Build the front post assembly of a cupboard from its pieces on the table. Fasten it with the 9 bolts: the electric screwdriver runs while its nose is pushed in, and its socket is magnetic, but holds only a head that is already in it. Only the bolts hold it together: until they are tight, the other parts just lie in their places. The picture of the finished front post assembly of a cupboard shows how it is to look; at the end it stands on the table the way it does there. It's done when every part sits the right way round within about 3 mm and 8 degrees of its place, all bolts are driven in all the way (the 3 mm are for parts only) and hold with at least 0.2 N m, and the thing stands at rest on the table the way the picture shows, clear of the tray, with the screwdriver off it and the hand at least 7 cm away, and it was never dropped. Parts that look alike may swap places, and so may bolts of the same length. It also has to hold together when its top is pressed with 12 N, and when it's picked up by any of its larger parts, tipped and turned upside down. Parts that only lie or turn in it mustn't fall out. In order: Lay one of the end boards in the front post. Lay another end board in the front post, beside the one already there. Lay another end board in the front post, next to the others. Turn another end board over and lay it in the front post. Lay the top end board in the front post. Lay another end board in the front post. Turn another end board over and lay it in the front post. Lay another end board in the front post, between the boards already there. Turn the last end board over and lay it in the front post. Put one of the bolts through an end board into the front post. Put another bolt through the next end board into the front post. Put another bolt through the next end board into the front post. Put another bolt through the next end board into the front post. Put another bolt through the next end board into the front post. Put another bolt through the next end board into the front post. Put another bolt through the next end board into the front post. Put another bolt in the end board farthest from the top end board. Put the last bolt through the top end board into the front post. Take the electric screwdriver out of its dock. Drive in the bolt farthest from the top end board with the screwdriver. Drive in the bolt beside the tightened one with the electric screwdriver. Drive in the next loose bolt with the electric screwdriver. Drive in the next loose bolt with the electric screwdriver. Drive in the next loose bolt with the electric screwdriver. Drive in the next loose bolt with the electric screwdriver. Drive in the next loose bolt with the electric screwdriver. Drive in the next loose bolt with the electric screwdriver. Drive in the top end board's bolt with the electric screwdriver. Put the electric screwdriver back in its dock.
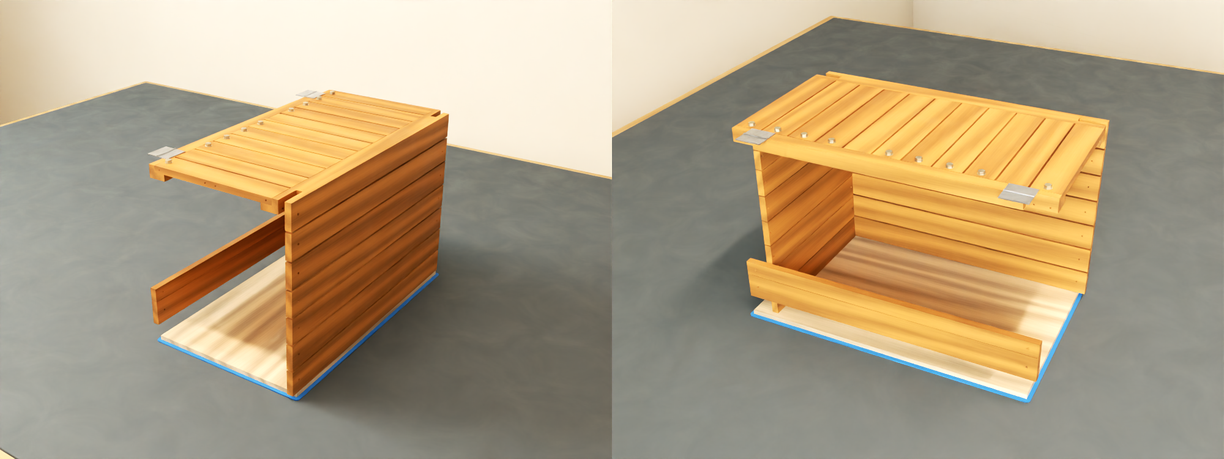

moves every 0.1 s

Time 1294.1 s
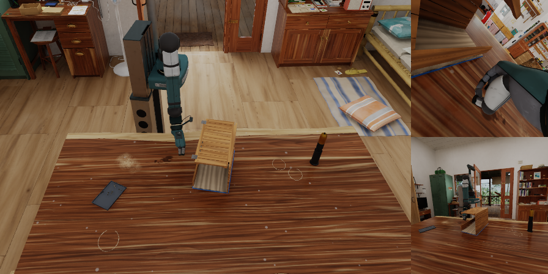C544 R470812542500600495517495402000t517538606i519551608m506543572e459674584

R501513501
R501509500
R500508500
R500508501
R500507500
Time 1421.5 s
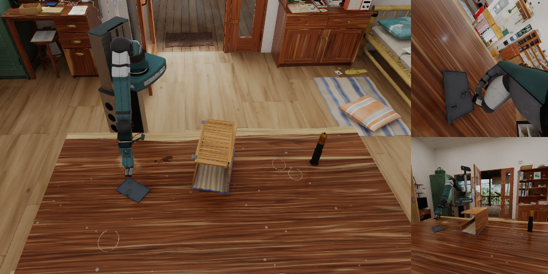C544 R411795494487598488522491403000t518540606i519553608m506543572e405677581

R518476504498493503500
R518476503498493503500
R519476503497493503500
R518476503497494503500
R518475505498493503500
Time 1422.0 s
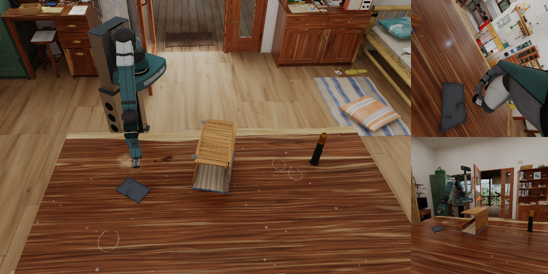C544 R420782495483597482535488407000t518540606i519553608m506543572e408668587

R519475506497493503500
R519474506497493503500
R520475506497492503500
R522476506497492503500
R524480508496491504500
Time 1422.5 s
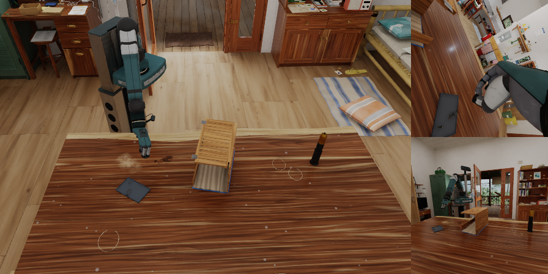C544 R431769498480594473549485414000t518540606i519553608m506543572e412660595

R526484509496490504500
R527488509495490504500
R527491509495490504500
R527493510495490505500
R526495511495490505500
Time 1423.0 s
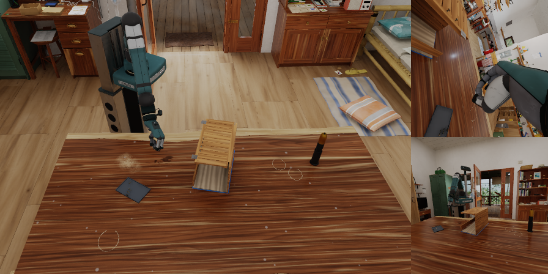C544 R444763502478589461565483426000t518540606i519553608m506543572e416656601

R525497511495490504500
R526498511495491504500
R526500511495491504500
R525501511495491504500
R524502512494491504500
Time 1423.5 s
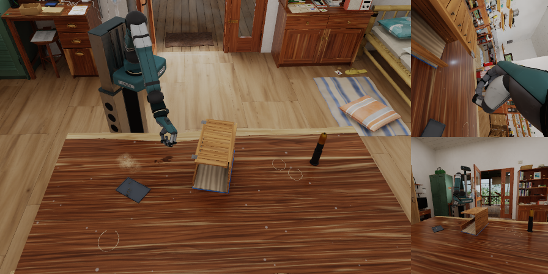C544 R457762507479583449578483440000t518540606i519552608m506543572e421656603

R524502513494491503500
R524501514495491503500
R523501515495491504500
R522501514495491503500
R521501513494492503500
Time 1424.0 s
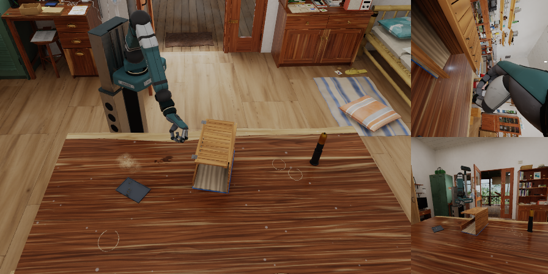C544 R470763513483576438588483456000t518540606i519552608m506543572e426656605

R520500515494492503500
R519500516495492503500
R520500515495492503500
R520501514494492503500
R519501514494492503500
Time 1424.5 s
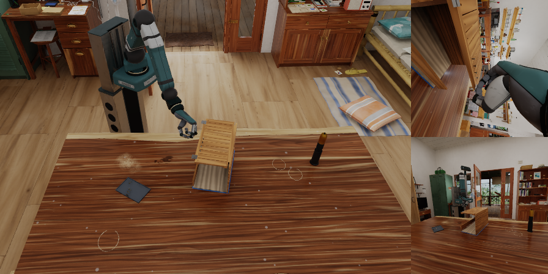C544 R480763521489568428594485471000t518540606i519552608m506543572e430656607

R518500515494492503500
R519500516494492503500
R519501516494492502500
R519501516494493502500
R518501516494492503500
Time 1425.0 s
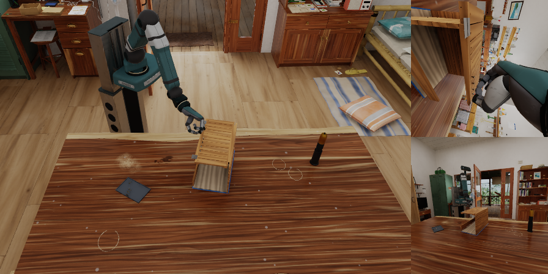C544 R490762528496559419598487486000t518540606i519552608m506543572e434657609

R517502517494492503500i500499500
R517502518494493502500
R517501517494493502500
R516501516494493502500
R513503514495494502500
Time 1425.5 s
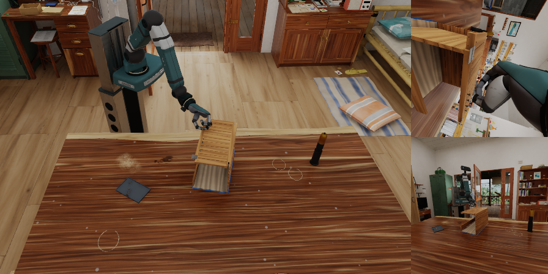C544 R499763536504550413600492500000t518540606i519552608m506543572e439658611

R510505511496496501500
R506507507497497500500
R503508504
R502509501
R502508500
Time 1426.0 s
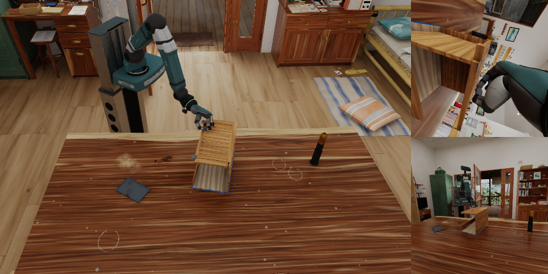C544 R502767539507547412600492504000t518540606i519552608m506543572e442661610

R501505500
hold
hold
hold
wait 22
Ri500499499
